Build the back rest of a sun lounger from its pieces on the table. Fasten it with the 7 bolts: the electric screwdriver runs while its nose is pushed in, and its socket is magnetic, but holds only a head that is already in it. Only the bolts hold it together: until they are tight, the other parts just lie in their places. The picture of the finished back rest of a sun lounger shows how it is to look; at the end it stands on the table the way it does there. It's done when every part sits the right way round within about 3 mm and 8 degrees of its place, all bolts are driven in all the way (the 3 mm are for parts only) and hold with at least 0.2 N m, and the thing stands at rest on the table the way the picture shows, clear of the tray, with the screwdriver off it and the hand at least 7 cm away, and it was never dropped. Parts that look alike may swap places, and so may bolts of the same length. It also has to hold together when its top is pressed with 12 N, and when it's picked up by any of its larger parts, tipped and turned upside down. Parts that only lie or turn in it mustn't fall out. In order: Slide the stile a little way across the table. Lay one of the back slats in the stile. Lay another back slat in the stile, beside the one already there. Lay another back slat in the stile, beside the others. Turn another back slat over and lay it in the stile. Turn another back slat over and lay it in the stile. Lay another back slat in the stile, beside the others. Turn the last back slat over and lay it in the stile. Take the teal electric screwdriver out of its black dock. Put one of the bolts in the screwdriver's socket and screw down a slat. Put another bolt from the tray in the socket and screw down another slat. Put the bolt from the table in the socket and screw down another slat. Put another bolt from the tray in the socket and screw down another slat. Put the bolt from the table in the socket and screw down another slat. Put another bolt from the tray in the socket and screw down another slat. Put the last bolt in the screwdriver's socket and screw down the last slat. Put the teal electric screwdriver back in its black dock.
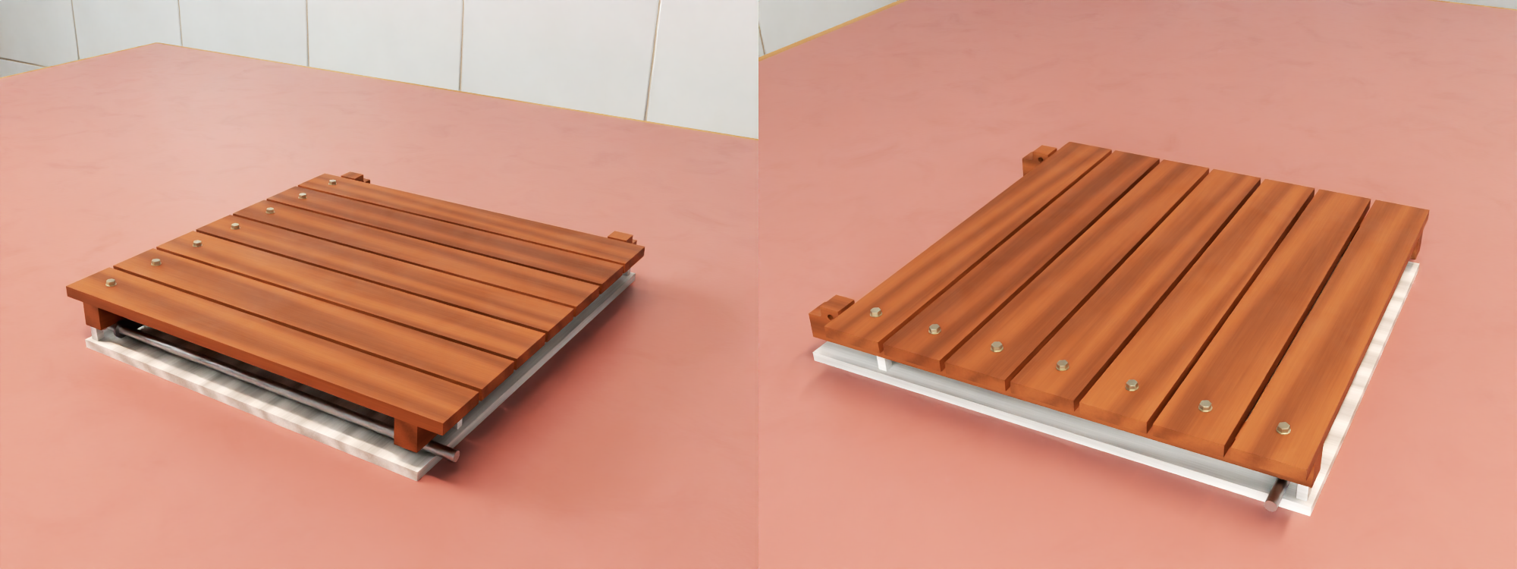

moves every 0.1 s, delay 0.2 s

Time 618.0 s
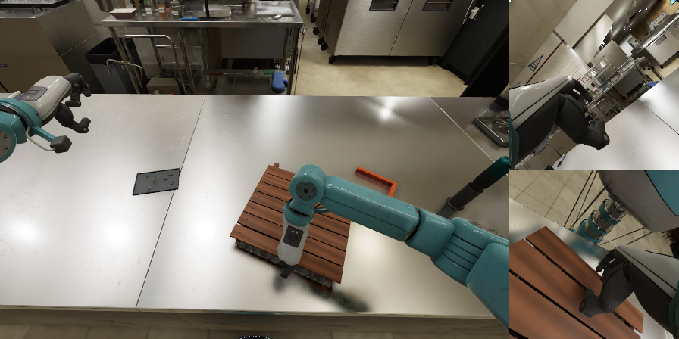C548 R523640302504598520460520411026t516518607i516575607m506543573e588587282 L406570359501577564500564423030t516484607i516422608m506456574e390591252 E500548

R502501503
Rt500498500i499502500
hold
R500500501i500502500
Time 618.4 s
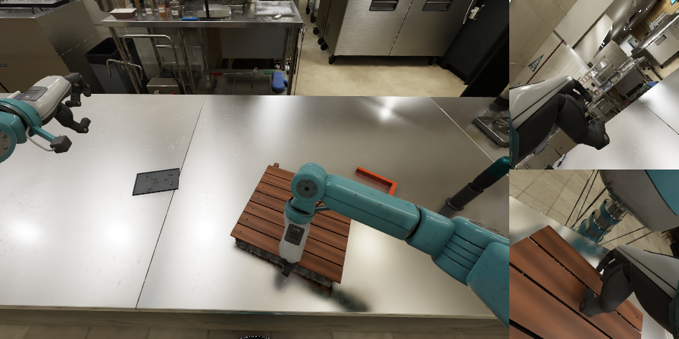C548 R524640303504598520460520410026t516518607i516576607m506543574e588587282 L406570359501577564500564423030t516484607i516422608m506456574e390591252 E500548

hold
hold
R499500498
R499500497
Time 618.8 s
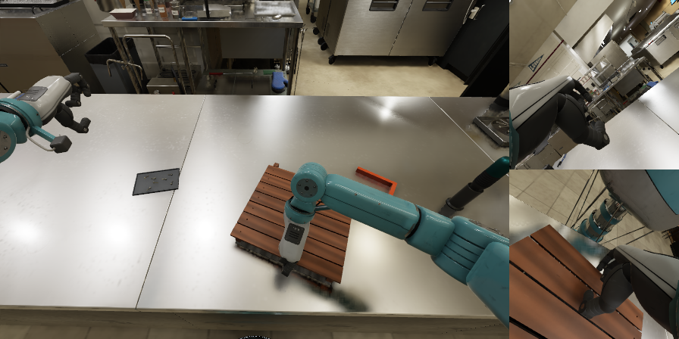C548 R524640304504598520460520411029t516516607i516578607m506543574e588587282 L406570359501577564500564423030t516484607i516422608m506456574e390591252 E500548

R499500495
R499500496
R499499497
R499497498
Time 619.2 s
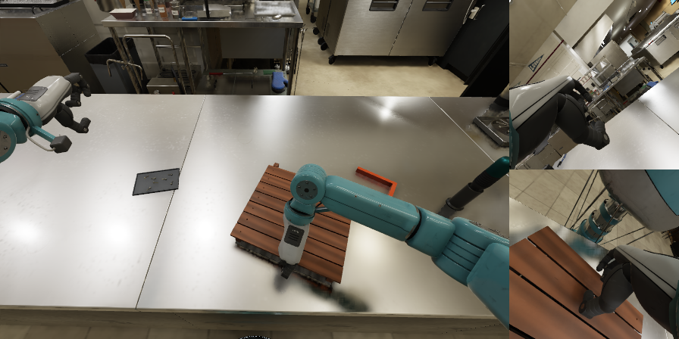C548 R524640302505598520460520411029t516516607i516578607m506543574e589587282 L406570359501577564500564423030t516484607i516422608m506456574e390591252 E500548

R499494499
R500488500
R500481501
R500479501
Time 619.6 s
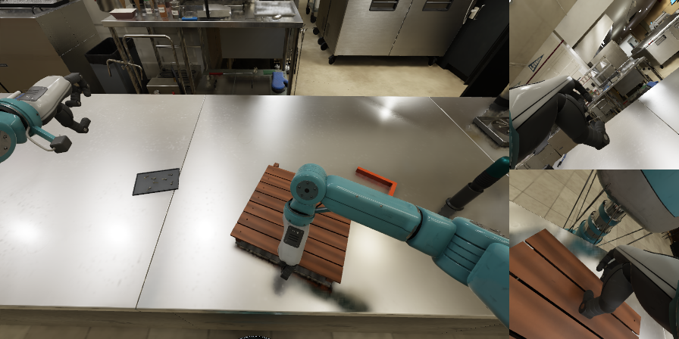C548 R523638301504598520460520411029t516516607i516578607m506543574e589587282 L406570359501577564500564423030t516484607i516422608m506456574e390591252 E500548

R500480501
R500485500
hold
hold
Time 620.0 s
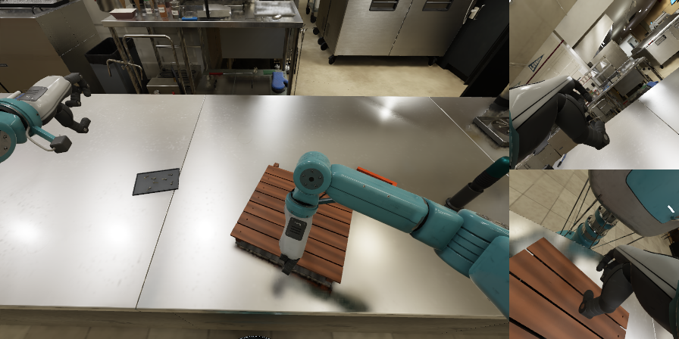C548 R523630302504598520460520411029t516516607i516578607m506543574e589584284 L406570359501577564500564423030t516484607i516422608m506456574e390591252 E500548

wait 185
R502499500500500499500
R505498501501499498500
R511498502502497496500
R519498503504495493500
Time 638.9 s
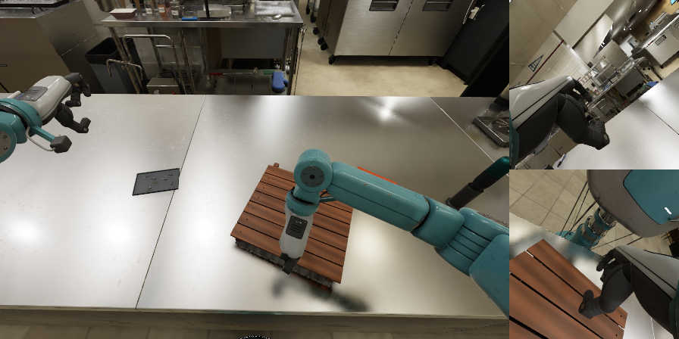C548 R524629302505598520460520411029t516516607i516578607m506543574e589584284 L406570359501577564500564423030t516484607i516422608m506456574e390591252 E500548

R526497504505493490500e511487504
R532496505506491488500e515479507
R536495506506490487500e516475506
R537496506506490487500e516475505
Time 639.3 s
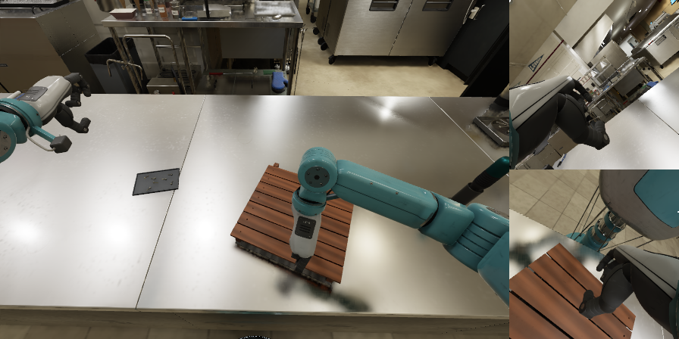C548 R531628303513596526469529409029t516516607i516578607m506543574e592580285 L406570359501577564500564423030t516484607i516422608m506456574e390591252 E500548

R537496506507491487500e515476503
R537496507507490486500e514475503
R537495507507490486500e513472504
R536495507507490486500
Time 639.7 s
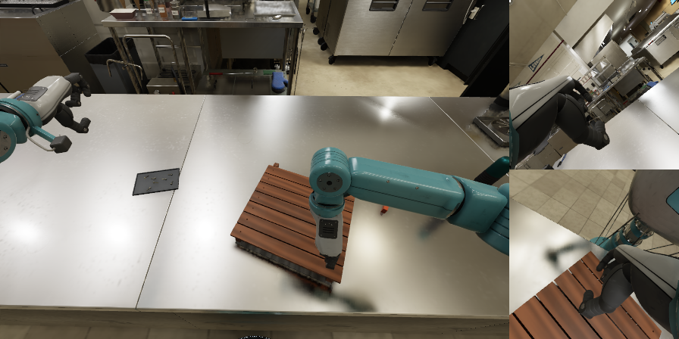C548 R547626306526589538489542410029t516516607i516578607m506543574e599570287 L406570359501577564500564423030t516484607i516422608m506456574e390591252 E500548

R536495506506491487500e512482498
R537494506506491487500e513479497
R538495506507490486500
R539496507507490485500
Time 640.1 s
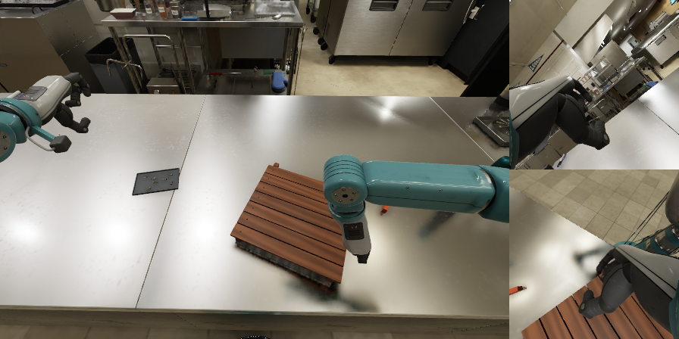C548 R563623310536578551511551414029t516516607i516578607m506543574e605560287 L406570359501577564500564423030t516484607i516422608m506456574e390591252 E500548

R538497507507490486500
R537497506507490487500
R537497506507490487500
R538497506507490486500
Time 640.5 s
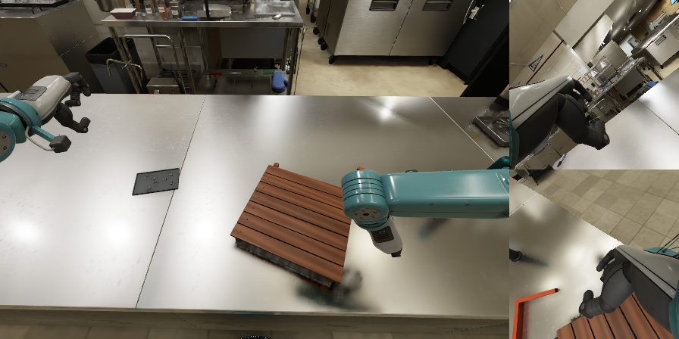C548 R580621313542564564534554423029t516516607i516578607m506543574e611555283 L406570359501577564500564423030t516484607i516422608m506456574e390591252 E500548

R538496506507490486500
R537496506507490487500
R537496506507490487500
R539496506507490486500
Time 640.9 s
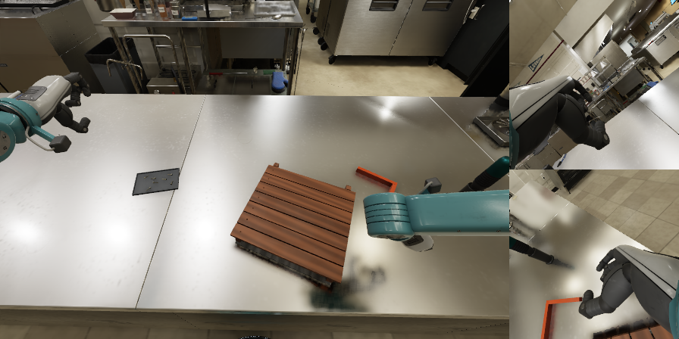C548 R596619316542549576555553436029t516516607i516578607m506543574e618553276 L406570359501577564500564423030t516484607i516422608m506456574e390591252 E500548

R541496506508490486500
R541497507508490486500
R540497507507490486500e514503471
R539497507507490487500e514506468
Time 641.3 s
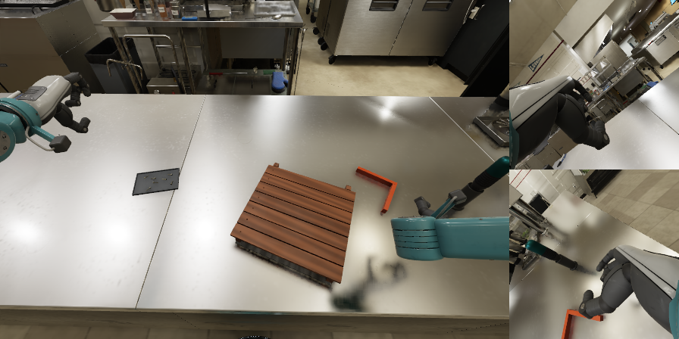C548 R610616319539535585572547449029t516516607i516578607m506543574e625551267 L406570359501577564500564423030t516484607i516422608m506456574e390591252 E500548

R540496507507490487500e512505469
R540495507507490487500
R540495506507490487500
R539497506507490487500
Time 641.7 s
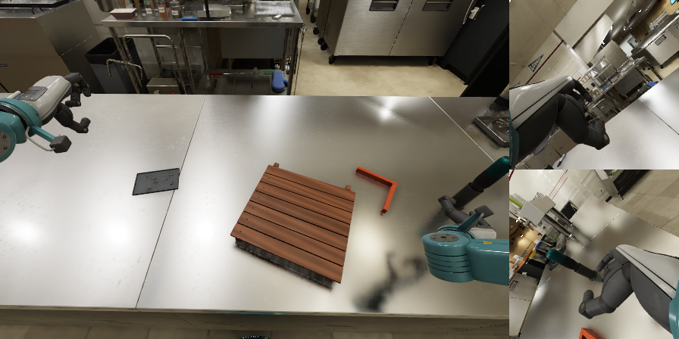C548 R629614323529516594588534467029t516516607i516578607m506543574e631553255 L406570359501577564500564423030t516484607i516422608m506456574e390591253 E500548

R539497506507490487500
R540497507507490487500
R538497507507491488500
R533497507506492489500
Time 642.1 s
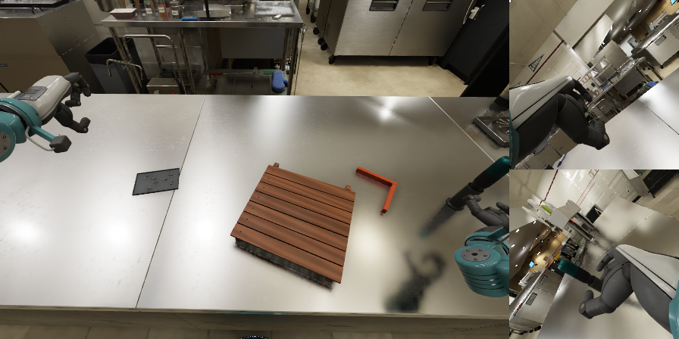C548 R645612326516502599597518484029t516516607i516578607m506543574e633552249 L406570359501577564500564423030t516484607i516422608m506456574e390591252 E500548

R526498506505494492500
R518498504503496494500e498508501
R510499502502498497500
R505499500
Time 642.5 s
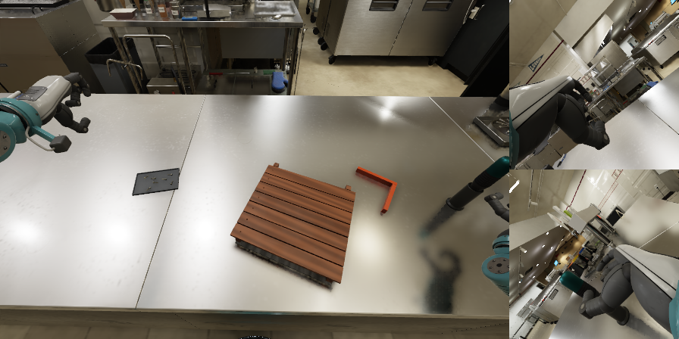C548 R658610329503491600600503497029t516516607i516578607m506543574e632555250 L406570359501577564500564423030t516484607i516422608m506456574e390591252 E500548

R501500501500500500500
hold
R500500500
hold
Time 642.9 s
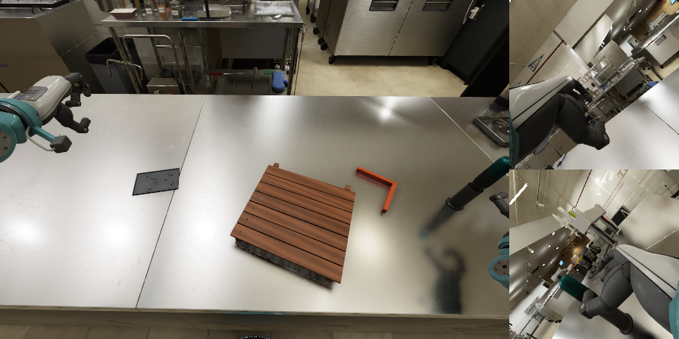C548 R661610329501490599600500499029t516516607i516578607m506543574e632557249 L406570359501577564500564423030t516484607i516422608m506456574e390591252 E500548

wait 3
Rt501500500
Rt517508504i501500500m500502505
Rt540527501i503501499m499506515
Rt549547490i505502498m499522528
Rt535560475i504502498m499532527
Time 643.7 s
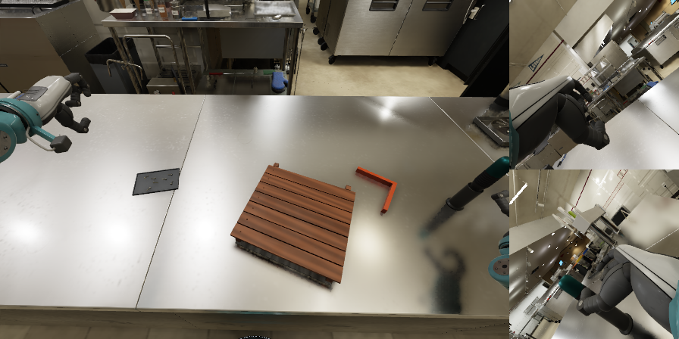C548 R661610329501490599600500499026t526520610i517578607m506544577e632556249 L406570359501577564500564423030t516484607i516422608m506456574e390591252 E500548

Rt510555470i503501499m500531520
Rt497534479i502501499
Rt494516489m500510503
Rt495506496i501500500
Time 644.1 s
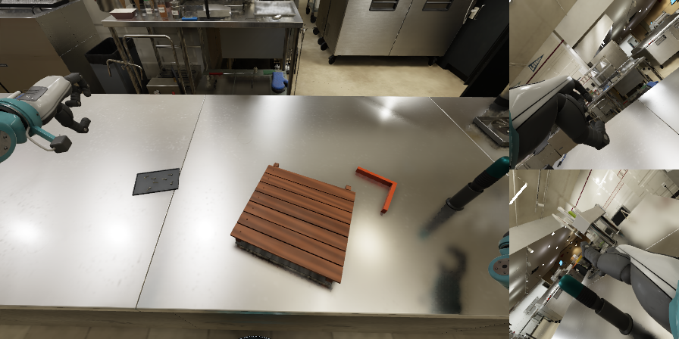C548 R661610329501490599600500499000t573579589i521580605m505574608e632557249 L406570359501577564500564423030t516484607i516422608m506456574e390591252 E500548

Rt496502500
Rt498501501
hold
hold
hold
